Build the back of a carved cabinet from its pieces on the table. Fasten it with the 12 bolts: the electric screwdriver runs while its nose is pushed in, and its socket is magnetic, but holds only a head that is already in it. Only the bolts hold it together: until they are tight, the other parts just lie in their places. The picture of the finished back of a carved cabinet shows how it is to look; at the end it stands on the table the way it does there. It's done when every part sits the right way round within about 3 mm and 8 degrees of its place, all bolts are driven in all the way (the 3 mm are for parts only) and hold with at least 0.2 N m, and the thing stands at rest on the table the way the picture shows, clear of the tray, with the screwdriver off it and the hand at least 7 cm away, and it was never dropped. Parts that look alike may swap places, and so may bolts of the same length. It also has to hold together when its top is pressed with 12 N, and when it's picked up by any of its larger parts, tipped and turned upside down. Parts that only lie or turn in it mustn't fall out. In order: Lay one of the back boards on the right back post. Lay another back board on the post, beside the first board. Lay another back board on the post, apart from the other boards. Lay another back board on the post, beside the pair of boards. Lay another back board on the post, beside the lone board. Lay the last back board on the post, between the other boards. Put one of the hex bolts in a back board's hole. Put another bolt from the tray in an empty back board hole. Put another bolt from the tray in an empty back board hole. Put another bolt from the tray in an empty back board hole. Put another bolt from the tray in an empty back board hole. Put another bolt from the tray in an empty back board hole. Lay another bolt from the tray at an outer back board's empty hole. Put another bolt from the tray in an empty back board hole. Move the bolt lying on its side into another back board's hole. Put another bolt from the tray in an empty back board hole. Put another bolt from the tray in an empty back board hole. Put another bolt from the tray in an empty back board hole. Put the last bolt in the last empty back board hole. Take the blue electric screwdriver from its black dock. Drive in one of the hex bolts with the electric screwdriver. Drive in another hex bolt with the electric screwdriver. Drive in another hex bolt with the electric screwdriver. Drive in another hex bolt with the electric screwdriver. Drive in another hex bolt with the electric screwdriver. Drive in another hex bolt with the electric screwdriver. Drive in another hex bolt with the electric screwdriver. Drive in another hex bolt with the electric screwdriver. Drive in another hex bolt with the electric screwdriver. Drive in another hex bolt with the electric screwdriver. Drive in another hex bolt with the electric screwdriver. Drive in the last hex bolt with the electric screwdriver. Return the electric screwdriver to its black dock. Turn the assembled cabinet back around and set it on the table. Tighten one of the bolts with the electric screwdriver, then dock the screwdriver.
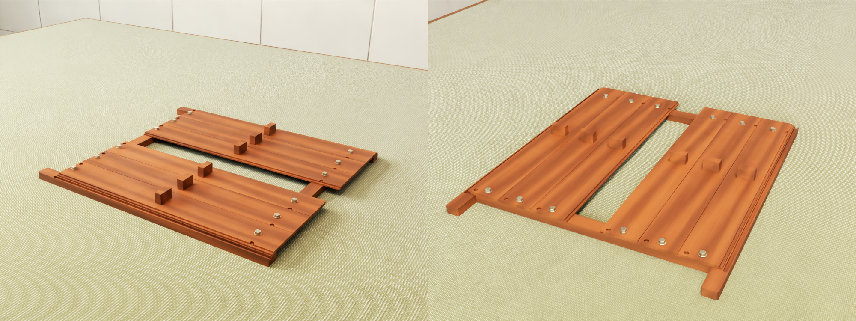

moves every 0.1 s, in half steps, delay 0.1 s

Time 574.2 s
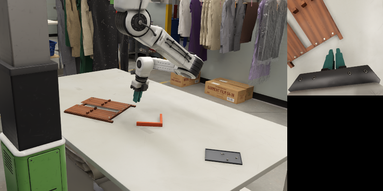C519 R500646661486597518579501562010e560578587

R555492434493566496500e521520425
R556492435493568496500
R555496434493568496500
R555498434492566498500
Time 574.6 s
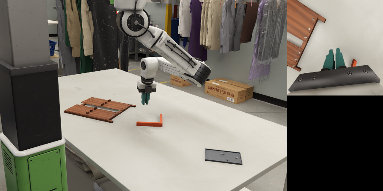C519 R511645648495598518598500522010e564581574

R554500436493566501500
R556500436493566501500e495522423
R556500435493566501500
R557498433493566501500
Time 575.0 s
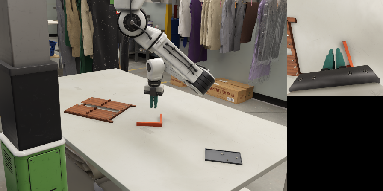C519 R524645633504599513594501467010e564586553

R557498433494568503500
R557498433494568503500
R556498432494566503500e474516424
R554500436495564504500
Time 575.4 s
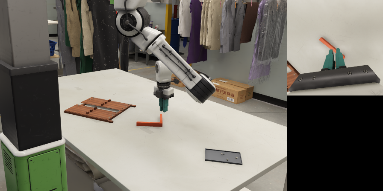C519 R537644618506600506566501425010e560589536

R554500436495566504500
R556498435495566504500e479498433
R556496435497566505500e488484435
R555498434497564505500
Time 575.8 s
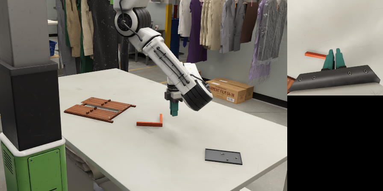C519 R548644604504600501522500402010e555588520

R554498436499564506500
R555498434499566506500
R556498432501568507500
R556500435502568505500
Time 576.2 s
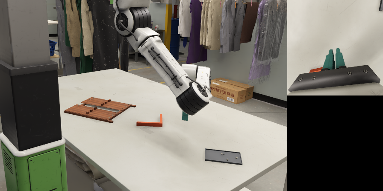C519 R560644589499600500473500404010e547589507

R556500436502566505500
R554502436502564505500e450514470
R555502434503566504500
R556500432503568504500
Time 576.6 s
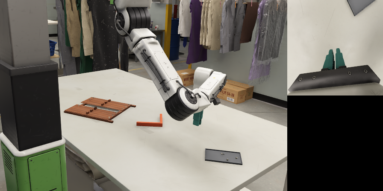C519 R571644577496600503434500425010e539590501

R556502432504568502500
R555504434505566503500
R555504434505564503500
R556502436504564500500e470516500
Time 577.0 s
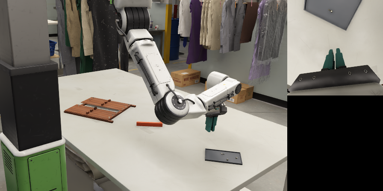C519 R583645563496600508406499466010e530593497

R556502436504566500500
R556504435504566500500
R556506435505566498500
R557508437505566498500
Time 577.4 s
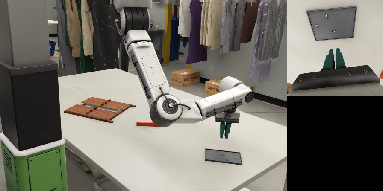C519 R595645549501599513401499515010e525596498

R553510442505560498500
R545510449504550497500
R531508462502538496500
R518506478501524498500
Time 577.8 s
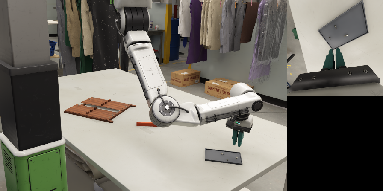C519 R606648537508599515416499554010e524597499

R510502489501512498500
hold
hold
hold
hold
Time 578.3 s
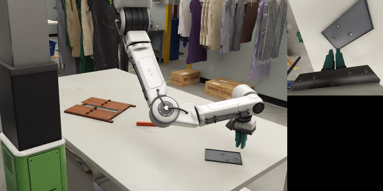C519 R607648535510598514421499561010e523598500

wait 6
R498500499501500498500
R496502498505500494500
R496508495514500489500
R494510495524500483500
